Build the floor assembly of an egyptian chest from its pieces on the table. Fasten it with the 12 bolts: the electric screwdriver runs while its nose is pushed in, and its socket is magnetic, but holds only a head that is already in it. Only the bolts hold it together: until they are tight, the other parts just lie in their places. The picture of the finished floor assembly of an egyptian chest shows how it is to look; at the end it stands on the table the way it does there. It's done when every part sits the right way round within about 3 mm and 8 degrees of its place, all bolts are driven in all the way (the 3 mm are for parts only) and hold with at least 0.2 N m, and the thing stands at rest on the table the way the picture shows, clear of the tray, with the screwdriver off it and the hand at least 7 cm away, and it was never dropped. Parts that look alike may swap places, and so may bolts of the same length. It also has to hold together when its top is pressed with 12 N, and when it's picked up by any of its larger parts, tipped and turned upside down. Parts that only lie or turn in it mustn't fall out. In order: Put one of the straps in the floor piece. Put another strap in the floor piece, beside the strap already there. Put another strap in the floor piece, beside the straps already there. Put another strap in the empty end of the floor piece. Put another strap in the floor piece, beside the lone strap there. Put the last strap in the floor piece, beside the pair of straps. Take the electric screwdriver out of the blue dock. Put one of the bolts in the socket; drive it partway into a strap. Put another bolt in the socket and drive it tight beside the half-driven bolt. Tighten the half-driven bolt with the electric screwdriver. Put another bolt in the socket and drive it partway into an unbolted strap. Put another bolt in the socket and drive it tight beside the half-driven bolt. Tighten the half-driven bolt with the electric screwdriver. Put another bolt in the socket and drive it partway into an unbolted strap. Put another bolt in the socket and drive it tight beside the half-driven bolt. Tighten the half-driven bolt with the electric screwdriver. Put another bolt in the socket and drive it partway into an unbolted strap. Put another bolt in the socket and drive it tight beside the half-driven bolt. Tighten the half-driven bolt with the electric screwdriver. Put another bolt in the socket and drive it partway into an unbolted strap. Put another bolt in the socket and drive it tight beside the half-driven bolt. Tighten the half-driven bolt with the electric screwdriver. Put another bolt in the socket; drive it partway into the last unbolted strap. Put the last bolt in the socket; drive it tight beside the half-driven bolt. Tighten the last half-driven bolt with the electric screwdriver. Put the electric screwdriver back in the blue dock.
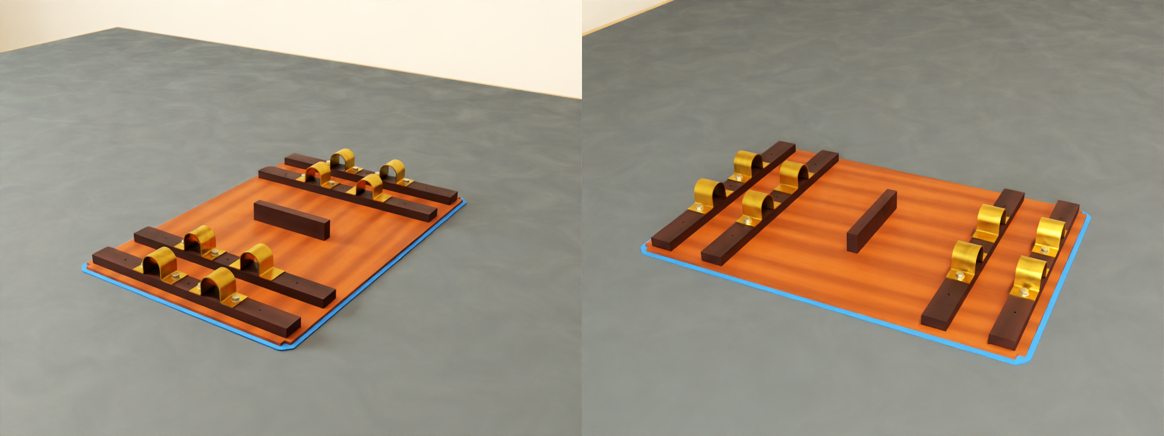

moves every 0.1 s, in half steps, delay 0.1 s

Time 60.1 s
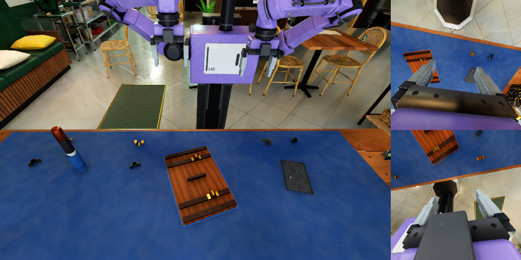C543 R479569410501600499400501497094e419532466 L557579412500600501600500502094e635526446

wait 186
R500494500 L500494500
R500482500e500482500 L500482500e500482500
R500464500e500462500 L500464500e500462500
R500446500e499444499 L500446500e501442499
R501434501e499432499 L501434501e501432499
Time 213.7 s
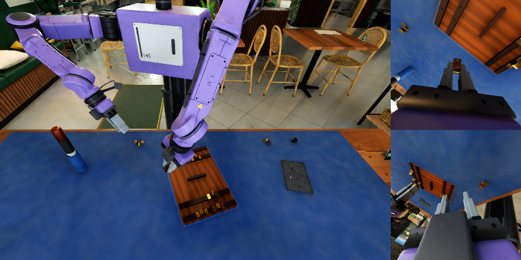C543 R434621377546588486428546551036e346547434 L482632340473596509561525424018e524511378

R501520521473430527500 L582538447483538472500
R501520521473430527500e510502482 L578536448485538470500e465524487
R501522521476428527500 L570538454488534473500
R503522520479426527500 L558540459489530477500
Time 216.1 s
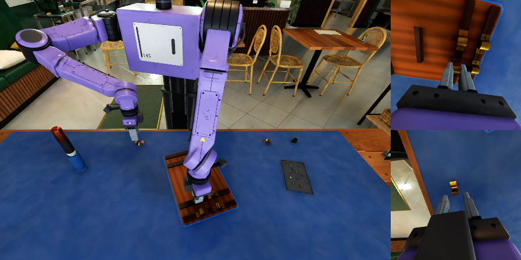C543 R435647395497600500516501401036e362557415 L503652326501600500533500406018e515526371

hold
hold
hold
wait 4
L500502500
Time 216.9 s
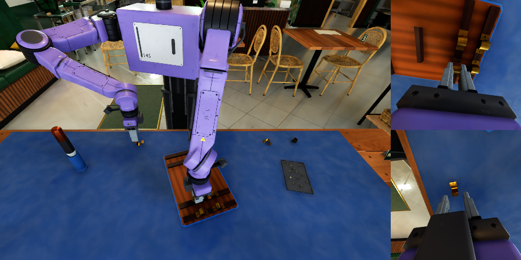C543 R435647395497600500516501401036e362557415 L503652326501600500533500406018e515526371

L500504500
L500508500
L501510499
L501512499
L500510500
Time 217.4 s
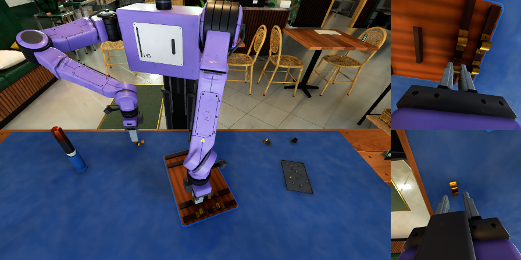C543 R435647395497600500515501401036e362557415 L503654326501600500533500406018e515528370

L500508500
L500506500
L500506500
L500506500
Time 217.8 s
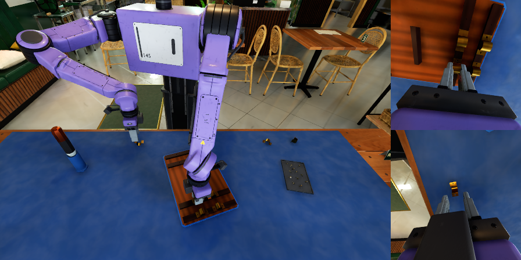C543 R435647395497600500515501401036e362557415 L503655326501600500533500406018e515529370

L500506500
L500506500
L500500500
hold
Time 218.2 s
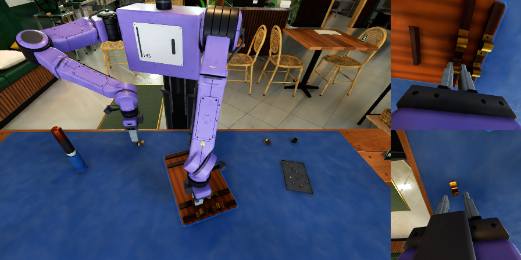C543 R435647395497600500515501401036e362557415 L503656326501600500533500406018e515529370

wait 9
L500498500
hold
L497498500
hold
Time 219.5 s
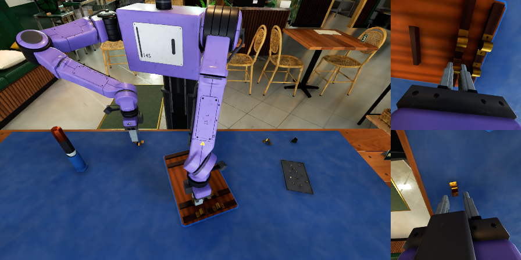C543 R435647395497600500515501401036e362557415 L503656326501600500533500406018e515529370

L499502501
L500504500
hold
L500500500
hold
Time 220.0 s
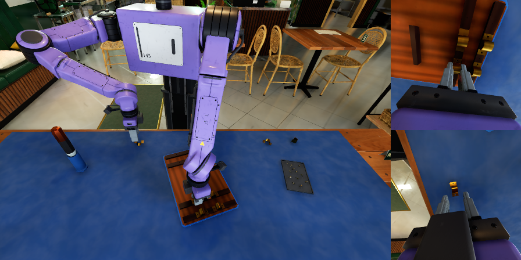C543 R435647395497600500515501401036e362557415 L503656326501600500533500406018e515529370

hold
hold
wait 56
L500500500500500500515
L500500500500500500512
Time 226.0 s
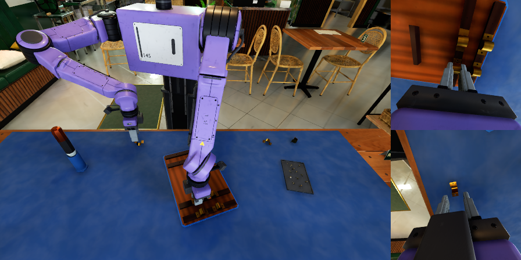C543 R435647395497600500515501401036e362557415 L503656326501600500533500406018e515529370

hold
hold
L500498500
L500488500
L501476501
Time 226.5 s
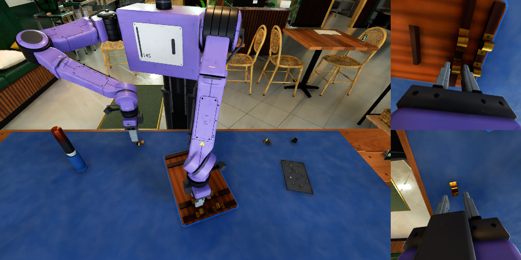C543 R435647395497600500515501401036e362557415 L503656326501600500533500406030e515529370

L500462500
L499454501500498503506
L494452506503494509500
L493454513504488518500
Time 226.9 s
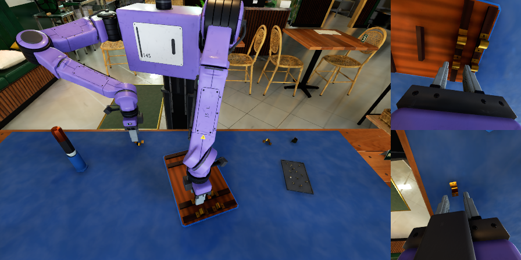C543 R435647395497600500515501401036e362557415 L503649326499600500534501406036e517523372

L491458520507478530500
L488460525510470541500
L486464534515464550500
L484466538519462557500
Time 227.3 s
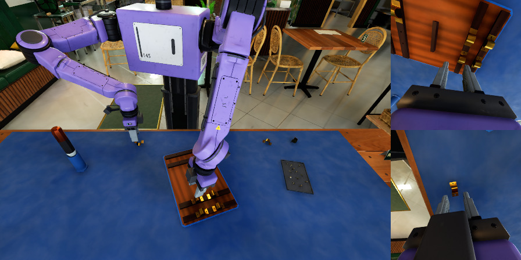C543 R435647395497600500515501401036e362557415 L501641330478598503547513413036e532518373

L483466542525460560500
L483464542529460561500
L484464544535462561500
L483462542536464560500
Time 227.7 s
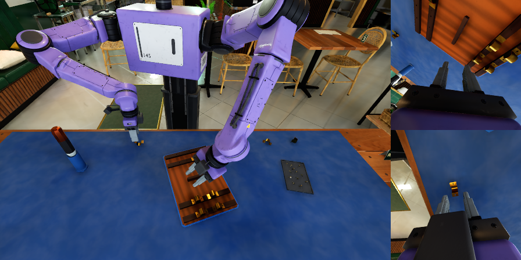C543 R435647395497600500516501401036e362557415 L498635337445583508556544429036e557523378

L484462544539468560500
L485460542542470560500
L488460542545474560500
L491458540548476560500
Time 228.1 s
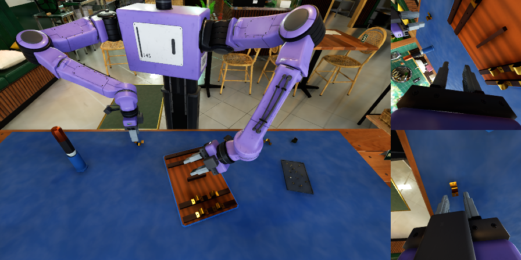C543 R435647395497600500515501401036e362557415 L495628344418557512546576453036e573534384

L494458540549480558500
L495458541549484558500
L497460540548488554500
L497464537545492548500
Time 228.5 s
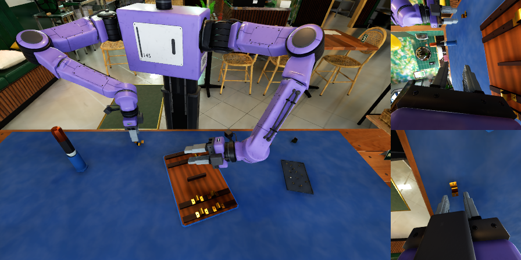C543 R435647395497600500515501401036e362557415 L494622350405527514523595478036e580543388

L497472528536496540500
L498480518527498530500
L499488510
L500494506507500507500
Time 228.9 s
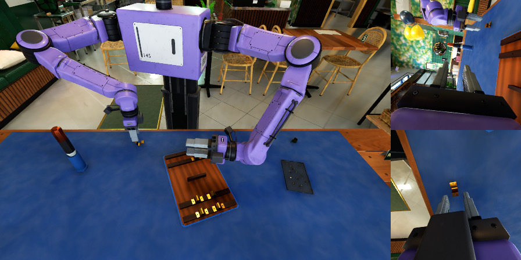C543 R435647395497600500515501401036e362557415 L493617354401501514501600499036e582550389

L500498503
hold
hold
hold
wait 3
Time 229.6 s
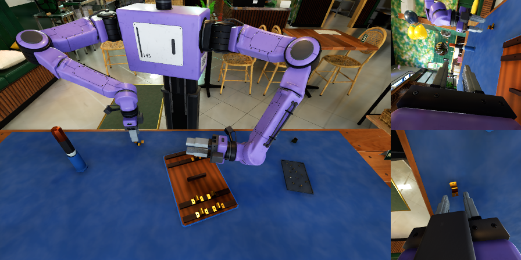C543 R435647395497600500516501401036e362557415 L493616355401500514500600500036e582551389

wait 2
R500502500
R503510503500502497500
R504522504
R506532506501504496500
R507538504501502496500
R506538503
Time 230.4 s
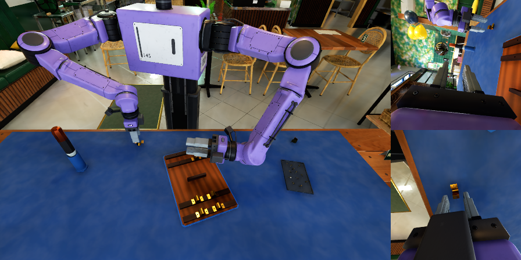C543 R436651395498600501514501401036e363560415 L493616355401500514500600500036e582551389

R503534503500500497500
R501524501e500522503
R503516500 Le496496496
R501508499
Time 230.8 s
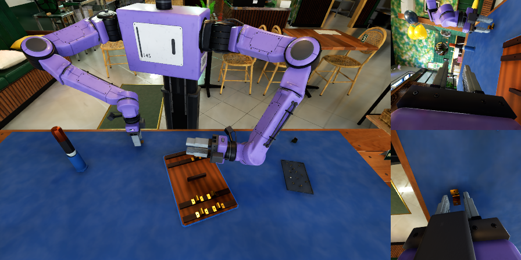C543 R436657396500600501514501401036e363564415 L493616355401500514500600500036e582551389

hold
hold
hold
R500500500500502500464
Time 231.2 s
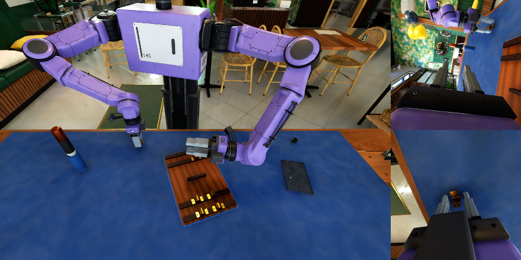C543 R437657396500600501514501401036e364564415 L493616355401500514500600500036e581550388

hold
hold
hold
hold
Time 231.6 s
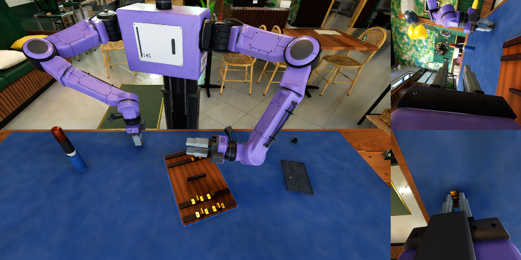C543 R437657396500600501513501401017e364564415 L493616355401500514500600500036e581550388

hold
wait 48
R500488500 L504500496500504500500
R500476500 L509500489500510500500
R501458499499498499500 L516500479500518500500
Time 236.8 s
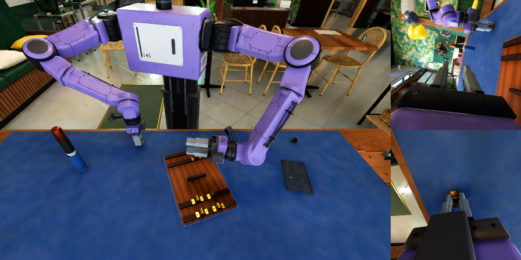C543 R437656396500600501513501401017e363563415 L494616354401500515500600500036e580550388

R506448497499496496500e486474508 L519500473499522499500
R513446487496490487500 L517500472500522500500
R524450479495482477500 L512500475500520500500
R537458466489470466500 L499502484501516501500
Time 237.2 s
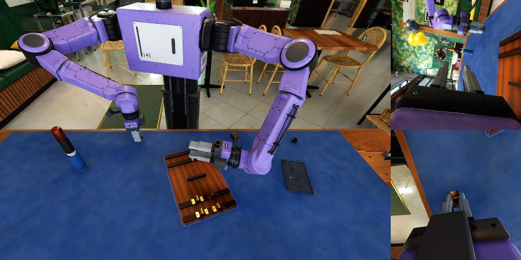C543 R438648395504600500517499401017e360559417 L497616350404500527500600500036e574551382

R547462457483462455500e464522538 L486500491500512500500
R554466450478458449500 L473500501500508500500
R557466447474456445500 L465498507
R558464443468456445500 L459496512
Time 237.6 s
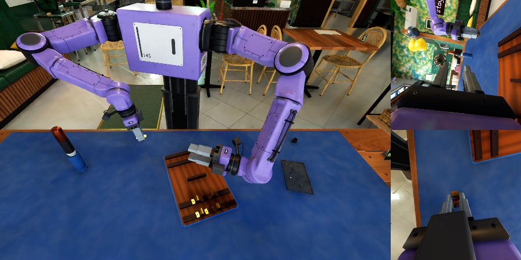C543 R447642388530595495535484408017e355563422 L494617349406500534500600500036e571552380

R560466441464458443500 L460498514
R559464440459462444500e491554531 L469500511
R559462440457464444500 L477500508
R557460441455466446500
